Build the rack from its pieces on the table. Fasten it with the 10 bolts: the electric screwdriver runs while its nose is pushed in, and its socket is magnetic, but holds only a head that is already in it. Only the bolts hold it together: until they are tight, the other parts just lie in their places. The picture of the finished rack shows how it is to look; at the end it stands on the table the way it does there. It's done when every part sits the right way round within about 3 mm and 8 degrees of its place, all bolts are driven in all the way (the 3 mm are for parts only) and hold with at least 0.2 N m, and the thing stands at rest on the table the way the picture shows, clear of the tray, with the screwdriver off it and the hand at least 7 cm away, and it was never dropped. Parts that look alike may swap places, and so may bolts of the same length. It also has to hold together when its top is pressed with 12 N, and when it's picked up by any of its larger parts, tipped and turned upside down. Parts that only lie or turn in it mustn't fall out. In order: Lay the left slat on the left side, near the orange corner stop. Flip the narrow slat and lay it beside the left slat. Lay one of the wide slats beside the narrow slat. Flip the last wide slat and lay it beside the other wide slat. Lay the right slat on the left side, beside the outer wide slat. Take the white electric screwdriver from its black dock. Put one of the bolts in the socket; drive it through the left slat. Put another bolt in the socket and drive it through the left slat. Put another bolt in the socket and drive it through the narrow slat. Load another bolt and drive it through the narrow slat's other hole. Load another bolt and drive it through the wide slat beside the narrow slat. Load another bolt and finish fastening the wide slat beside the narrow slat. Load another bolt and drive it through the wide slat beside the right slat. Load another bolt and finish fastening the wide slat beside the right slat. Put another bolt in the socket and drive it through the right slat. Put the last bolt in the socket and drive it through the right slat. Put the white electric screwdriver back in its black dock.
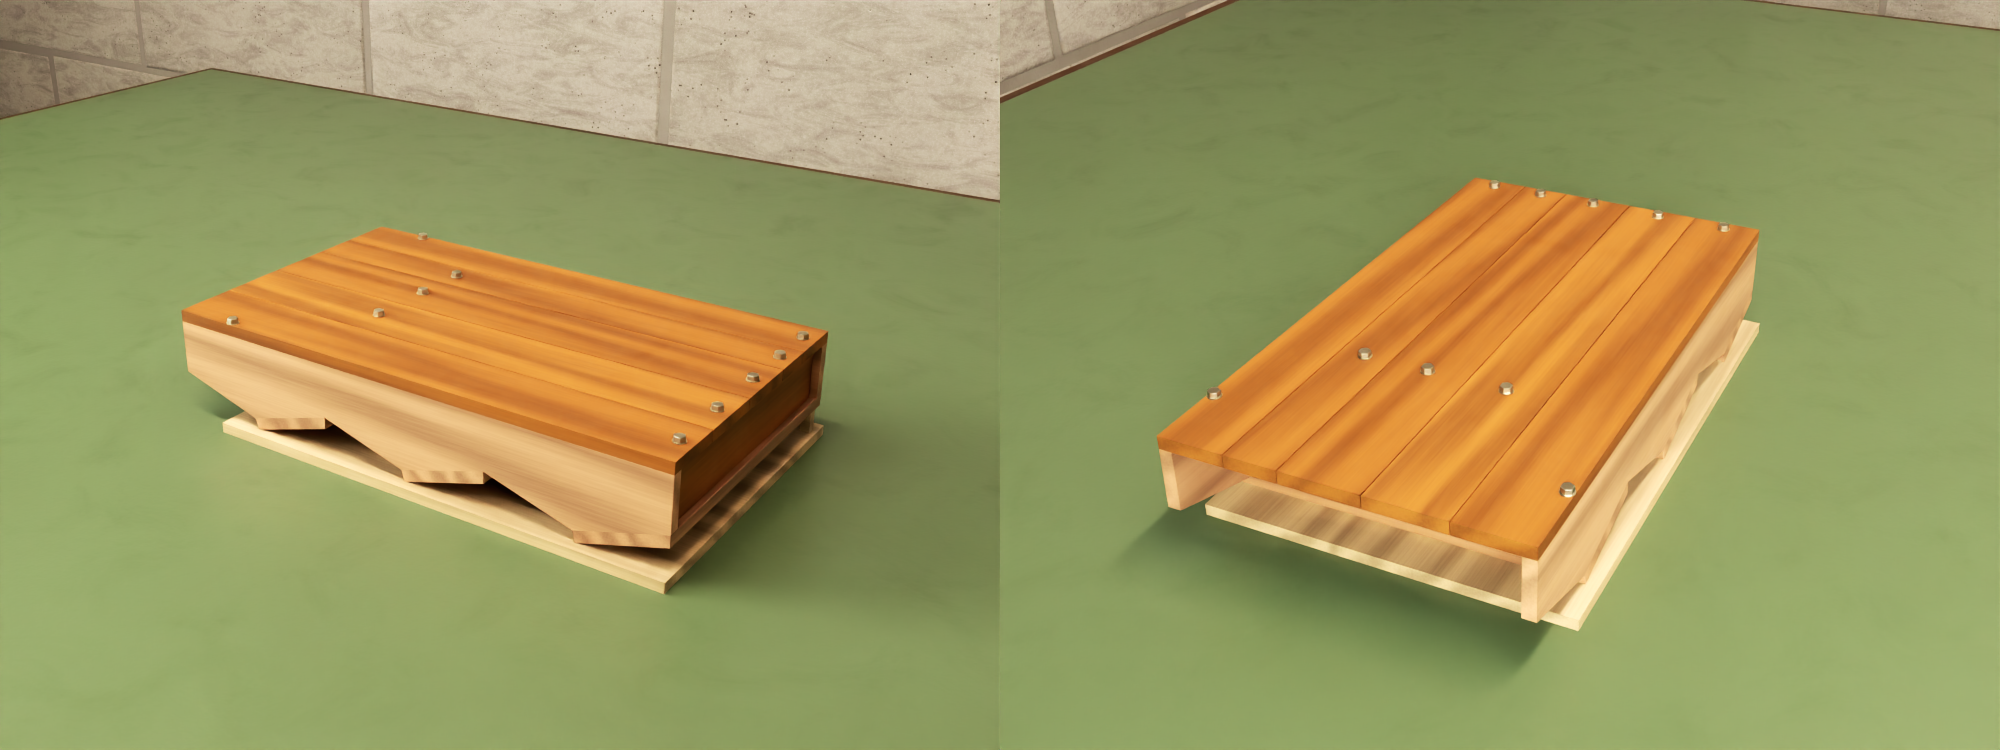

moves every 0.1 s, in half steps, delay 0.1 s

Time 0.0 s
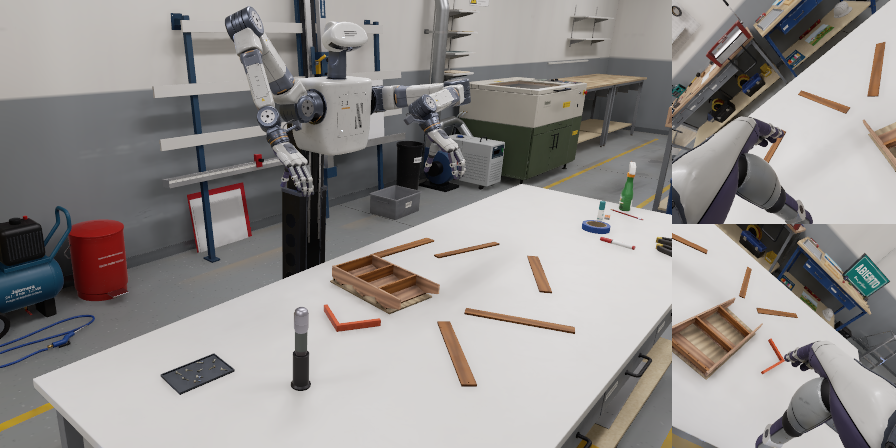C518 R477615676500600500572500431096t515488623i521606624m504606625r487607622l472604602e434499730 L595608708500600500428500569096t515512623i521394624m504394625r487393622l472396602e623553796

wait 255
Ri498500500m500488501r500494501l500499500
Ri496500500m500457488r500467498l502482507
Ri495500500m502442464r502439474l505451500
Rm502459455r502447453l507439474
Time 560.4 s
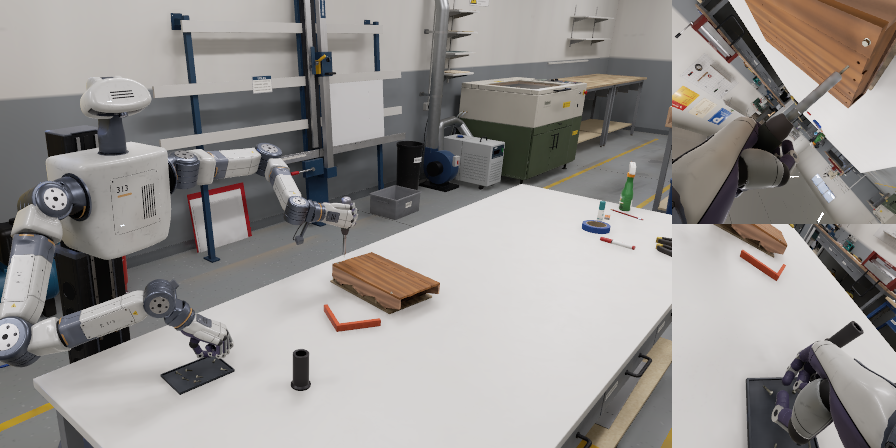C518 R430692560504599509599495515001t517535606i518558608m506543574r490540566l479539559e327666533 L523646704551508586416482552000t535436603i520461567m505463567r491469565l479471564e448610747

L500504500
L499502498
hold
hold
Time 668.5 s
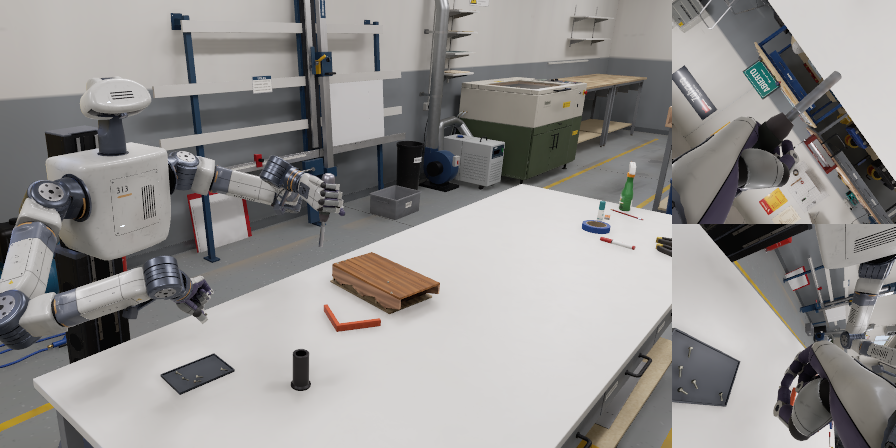C518 R428660553555580521467498594000t518540605i519554607m507544566r490542558l478540553e337644518 L511606605598517505497487599000t535436603i520461566m505463567r491469564l479470563e469629699

R524472505511500466500 L428490417494532502500
R527472507511500466500i500497498 L428492417494532502500
R531472506511502466500 L430492418495534504500
R531472506511500466500 L433490420495534504500
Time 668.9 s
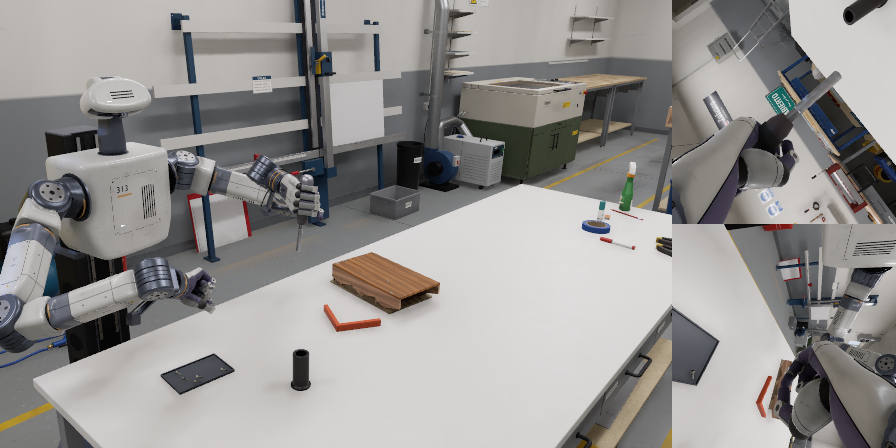C518 R434653554572564527467499594000t518541606i519554607m507544566r490542558l478540553e335647519 L498604588597518483519490598000t535436603i520461566m505463567r491469564l479470563e470629690

R531474506511500466500 L431490422497534503500
R529474506511502466500 L430488423497534503500
R529476508511502466500e503526516 L430488423497534503500
R529476508511500468500 L433492426497532503500
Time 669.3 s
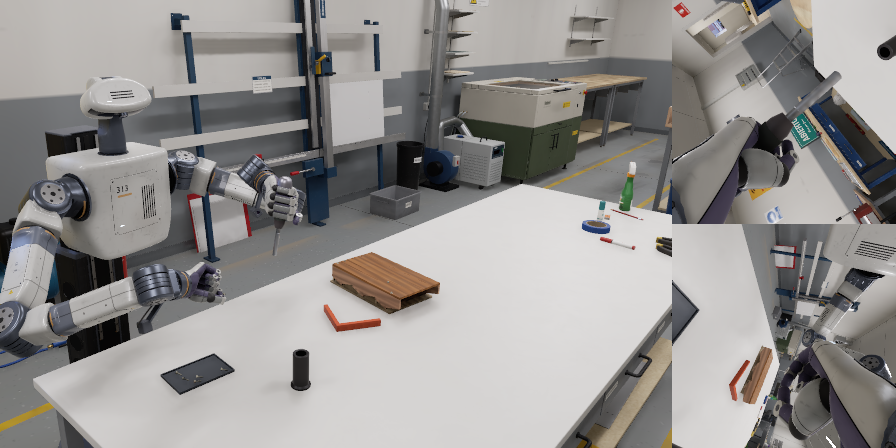C518 R441648555585544530467499594000t518541606i519554607m507544566r490542558l478540553e335652522 L484602572590518461540493591000t535436603i520461566m505463567r491469564l479470563e470629681

R532478511509500472500 L442498436497528503500
R534480517506500479500 L456506448497522505500
R534482523504502486500 L471514465499514502500
R533484526502500491500 L484520482499508502500
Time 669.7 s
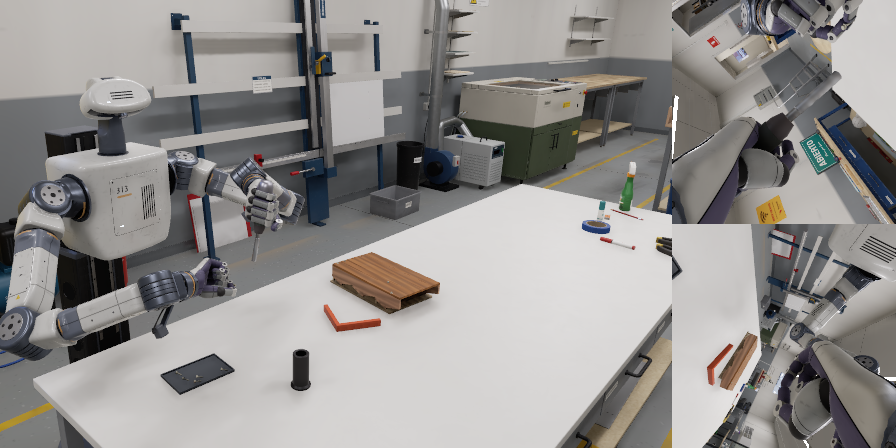C518 R447643558591527532467499594000t518541606i519554607m507544566r490542558l478540553e338656526 L473602559582519446555496583000t535436603i520461566m505463567r491469564l479470563e469629672

R530486525 L494522493
R527488521 L498522499r499489491
R520494517 L498518501
R512496513 L498512501502500501500
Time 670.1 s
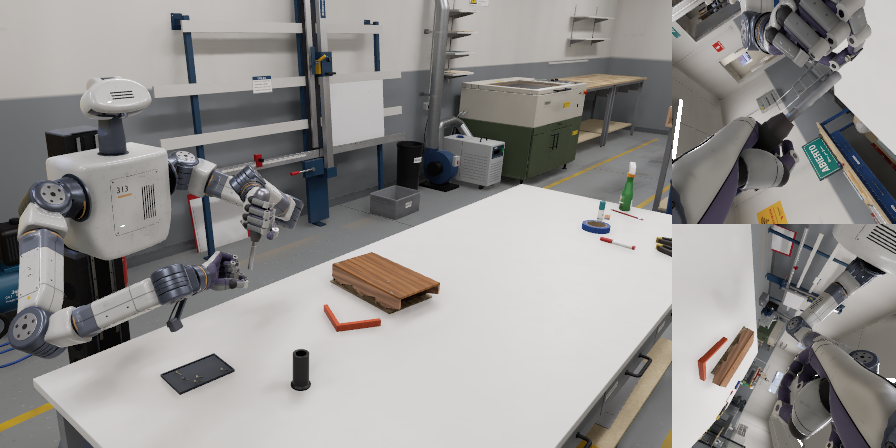C518 R453640563592524532467500594000t518541606i519554607m507544566r490542558l478540553e344657528 L472607557581519444557496582000t535436603i520461566m505463567r491469565l479470563e468632672

Lr499490490
R501498504 Ll499489485
R500498500
hold
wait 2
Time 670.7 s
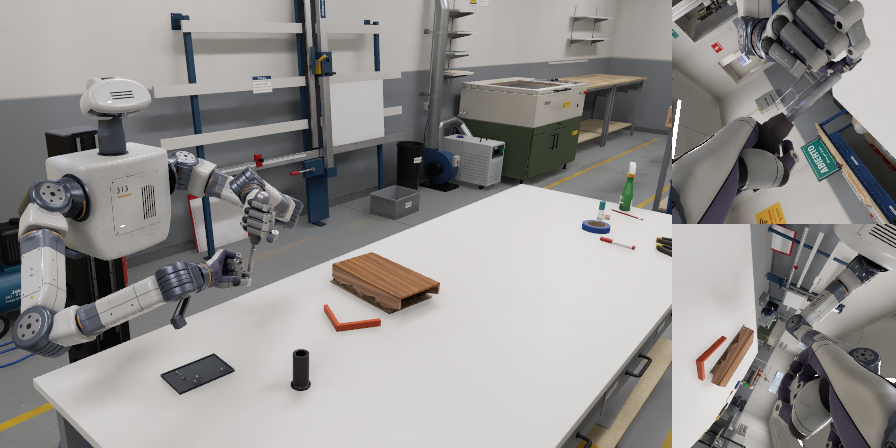C518 R454639564592524532467500594000t518541606i519554607m507544566r490542558l478540553e346657528 L472608557581519444557496582000t535436603i520461566m505463567r491469565l478470563e468633672

hold
hold
hold
hold
hold
hold
Lr498490490
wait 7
Lr499490490
hold
hold
hold
hold
Ll499489484
hold
hold
Li500494491
hold
hold
Rt501502499
hold
hold
hold
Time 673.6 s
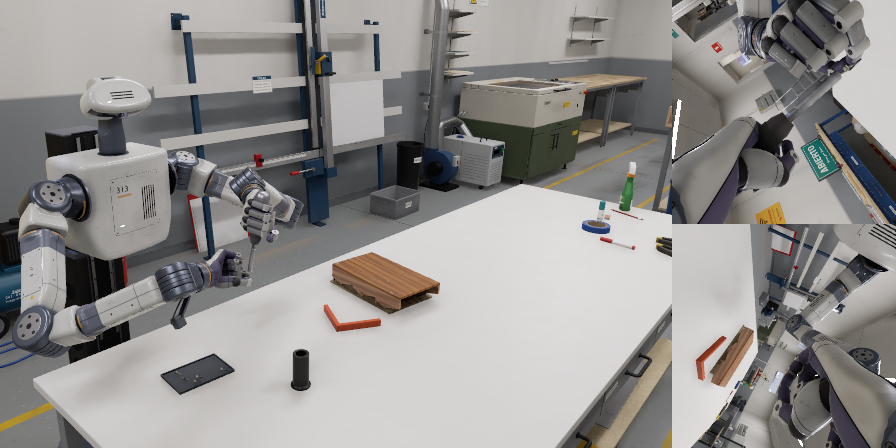C518 R454639564592524532467500594000t518541606i519554607m507544566r490542558l478540553e346657528 L472608557581519444557496582000t535436603i520461566m505463567r491469565l478470563e468633672

Rt500502499
hold
hold
hold
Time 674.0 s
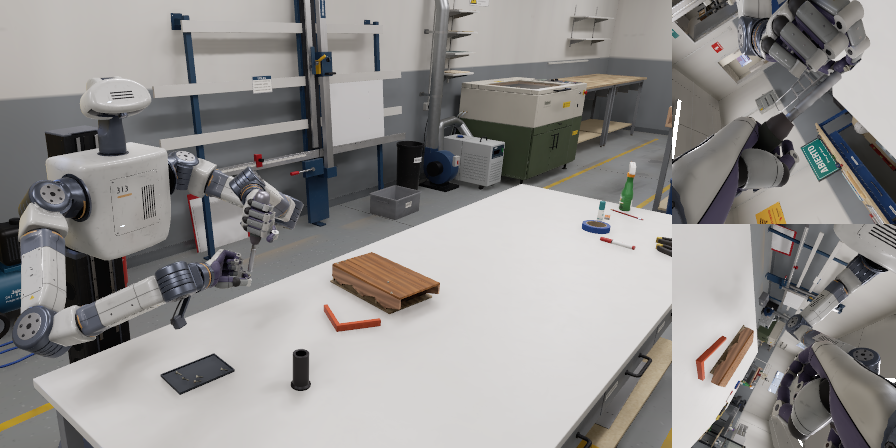C518 R454639564592524532467500594000t518541606i519554607m507544566r490542558l478540553e346657528 L472608557581519444557496582000t535436603i520461566m505463567r491469565l478470563e468633672

hold
L501504502
L501508504
L501510504
L501506502
L498504501
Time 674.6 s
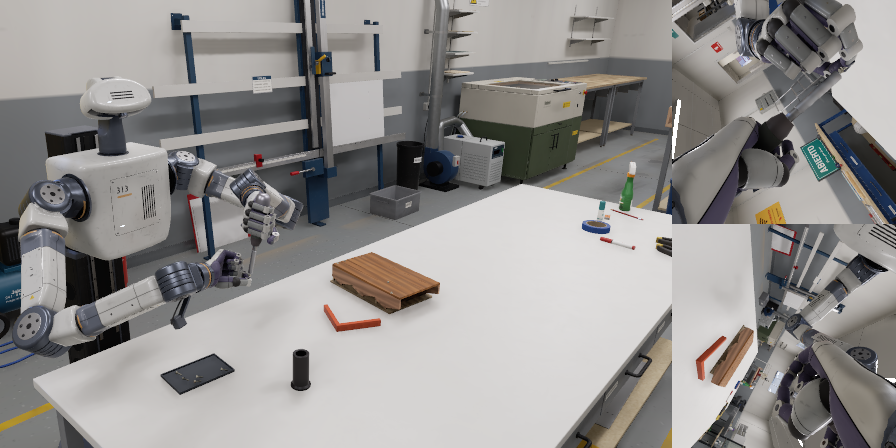C518 R454639564592524532467500594000t518541606i519554607m507544566r490542558l478540553e346657528 L472609558581519445557496582000t535436603i520461566m505463567r491469565l478470563e467634673

L498502499
L496502499
L496502499
L496502501500502500500
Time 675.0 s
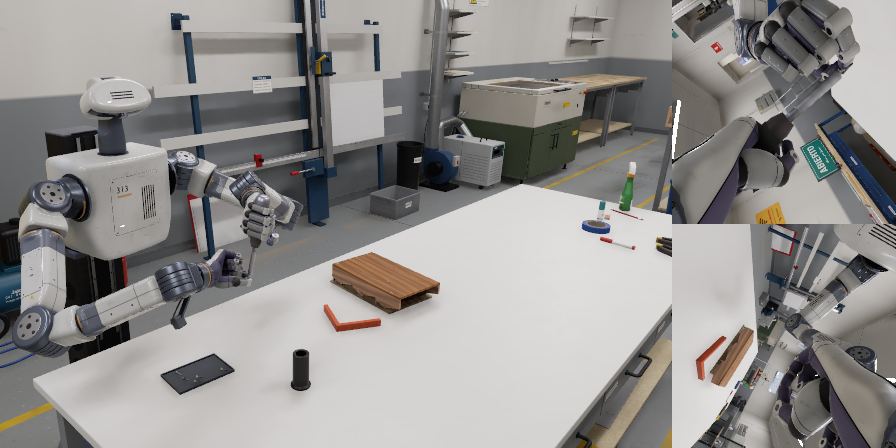C518 R454639564592524532467500594000t518541606i519554607m507544566r490542558l478540553e346657528 L472610557581519445557496582000t535436603i520461566m505463567r491469565l478470563e467634673

L498502499500504500500
L497502497500510500500
L496502495498516501500
L496500493496526499500
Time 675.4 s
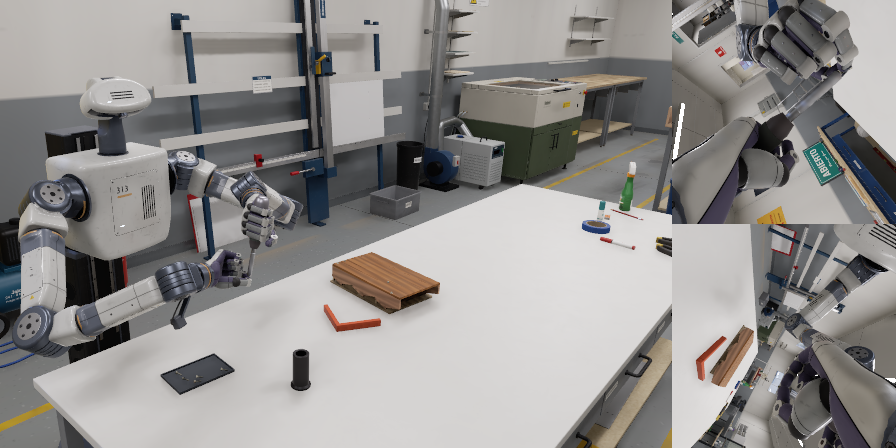C518 R454640564591524532467500594000t519541606i519554607m507544566r490542558l478540553e346657528 L471610557578519441561496579000t535436603i520461566m505463567r491469565l478470563e467634673

L491502492496534499500
L488500489495540497500
Ri501497498 L486500487495542497500
R500498500 L488498489496536499500
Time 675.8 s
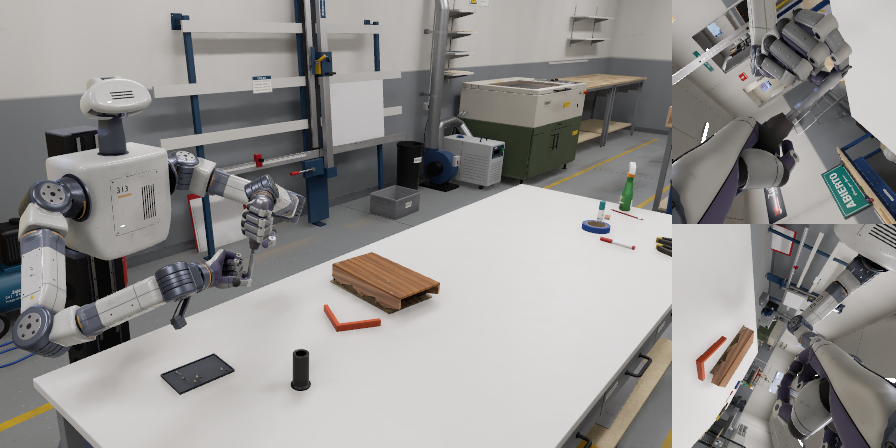C518 R454640564591524532467500594000t519541606i519554607m507544566r490542558l478540553e346657528 L469610554564515424577497564000t535436603i520461566m505463567r491469564l478471563e469631679

L494498493496526501500e512452519
Rt499501499 L499498498498512501500
L505498503500496500500
L506502507504480501500
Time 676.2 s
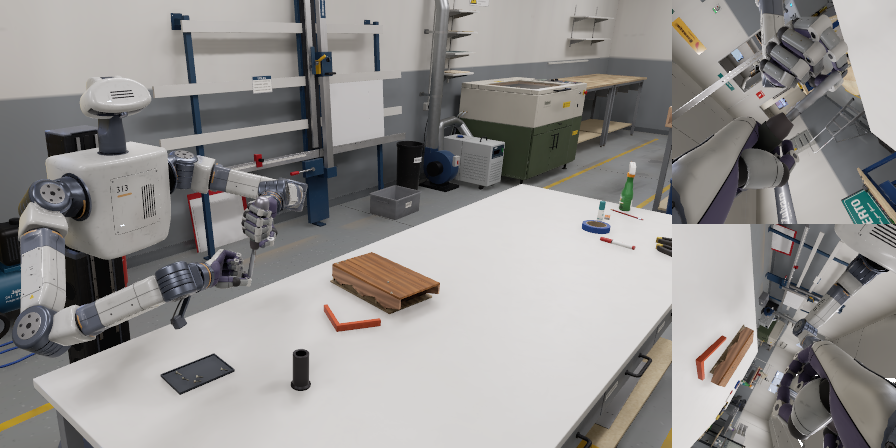C518 R454639564592524532467500594000t519541606i519554607m507544566r490542558l478540553e346656528 L468610552552513416585499552000t535436603i520461566m505463567r491469564l478471563e471623683

L507502510507468502500i501495491
L508502512507462502500
L508502514507460504500
L508502514507458504500
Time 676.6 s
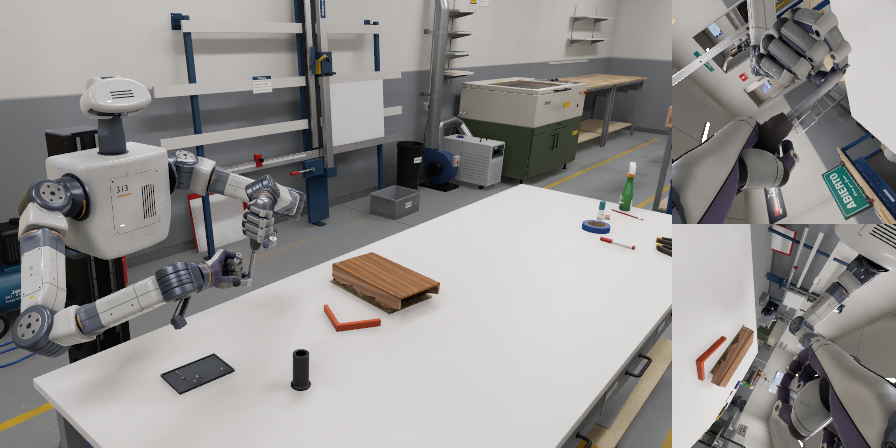C518 R454640564591524532467500594000t518540606i519554607m507544566r490542558l478540553e346656528 L470611555568516429573497569000t535436603i520461566m505463567r491469564l478471563e470629680

Rt500502499 L506500515509458504500r498490490
L504500515509458502500i500494492
L504502515509458502500
L503502516507458502500
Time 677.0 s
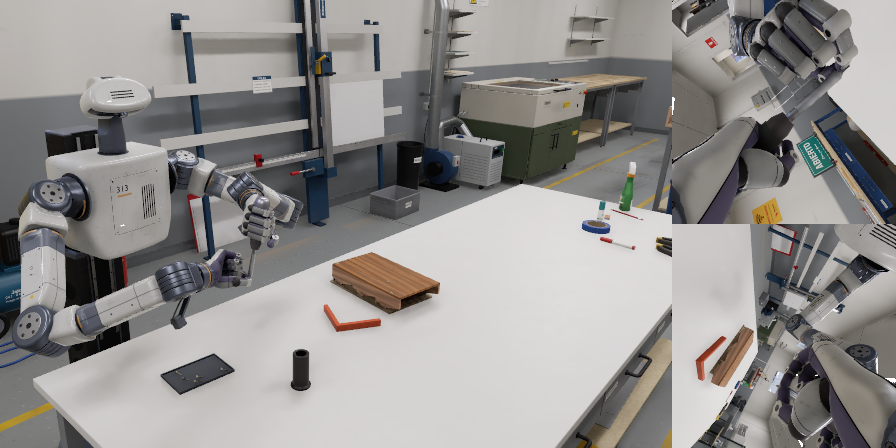C518 R454640564592524532467500594000t518540606i519554607m507544566r490542558l478540553e346656528 L472611558585521451551494586000t535436603i520461566m505463567r491469564l478471563e468633673

L503502516507458504500
Ri500497499 L501500516507458504500
L499500517509458504500
L496500516509458502500
